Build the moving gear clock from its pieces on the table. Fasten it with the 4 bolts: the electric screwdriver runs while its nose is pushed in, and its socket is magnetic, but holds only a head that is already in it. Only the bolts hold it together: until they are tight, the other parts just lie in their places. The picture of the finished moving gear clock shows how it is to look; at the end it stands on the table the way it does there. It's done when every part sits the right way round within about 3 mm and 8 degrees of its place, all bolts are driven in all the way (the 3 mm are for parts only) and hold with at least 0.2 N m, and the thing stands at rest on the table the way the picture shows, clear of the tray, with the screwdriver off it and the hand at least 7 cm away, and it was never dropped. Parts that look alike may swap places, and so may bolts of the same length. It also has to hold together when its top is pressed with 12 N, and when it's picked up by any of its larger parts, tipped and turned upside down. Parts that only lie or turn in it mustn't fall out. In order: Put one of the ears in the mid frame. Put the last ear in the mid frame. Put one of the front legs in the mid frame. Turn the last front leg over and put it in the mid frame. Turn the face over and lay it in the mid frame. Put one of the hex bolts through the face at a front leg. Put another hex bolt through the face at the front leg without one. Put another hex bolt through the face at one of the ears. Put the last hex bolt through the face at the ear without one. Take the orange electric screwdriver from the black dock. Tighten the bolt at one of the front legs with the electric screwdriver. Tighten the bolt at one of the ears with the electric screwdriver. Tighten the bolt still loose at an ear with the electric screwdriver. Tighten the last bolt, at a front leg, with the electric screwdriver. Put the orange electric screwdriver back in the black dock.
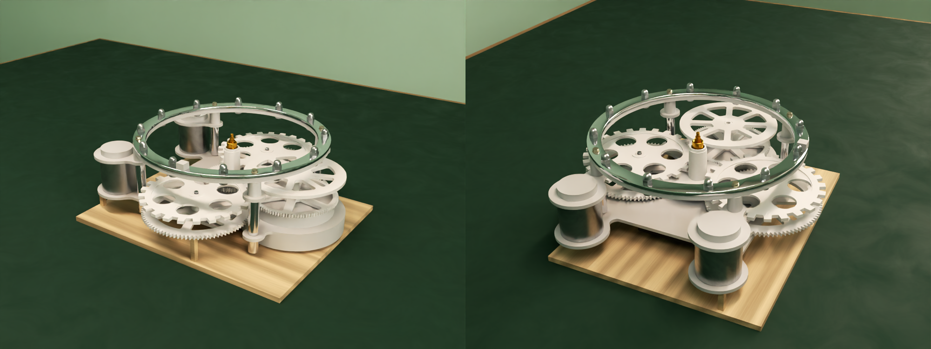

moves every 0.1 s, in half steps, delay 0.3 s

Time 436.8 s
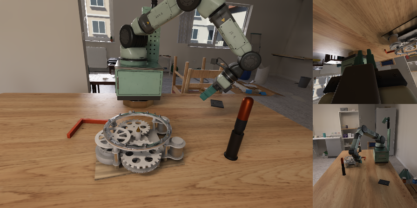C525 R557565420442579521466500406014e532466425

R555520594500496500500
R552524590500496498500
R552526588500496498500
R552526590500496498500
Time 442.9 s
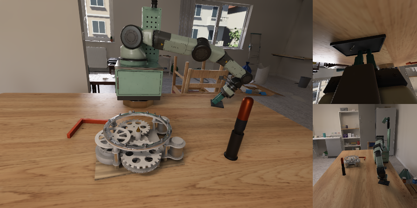C525 R599599490443581513478500402014e560516474

hold
hold
hold
hold
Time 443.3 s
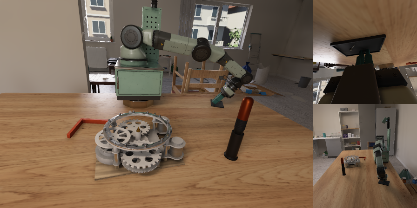C525 R599599490443581513478500402006e560516474

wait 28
R500494500
R500476500
R499456492497500496500
R493442481494502489500
R481438460494502483500e486366439
R467440436491502479500
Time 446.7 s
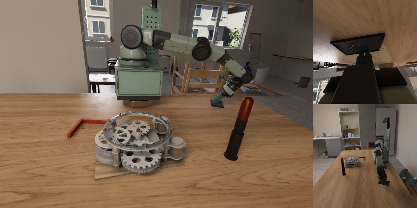C525 R599597490442581513478500402006e560514473

R455452421491504479500
R444464415491504479500
R440472413491502479500
R440474413491502479500
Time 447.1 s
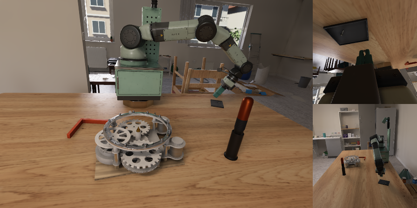C525 R595585482453588509477498403006e557487462

R440476415491502481500
R436478416491502481500
R433480418491504481500
R433484420491504481500
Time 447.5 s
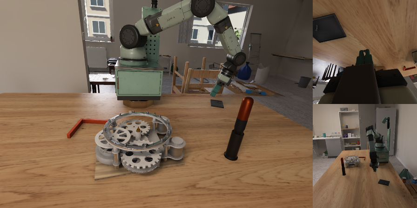C525 R583578463468595504474495403006e545464450

R429484421491502481500
R427484423491502481500
R428486429491504481500
R426490431493504481500
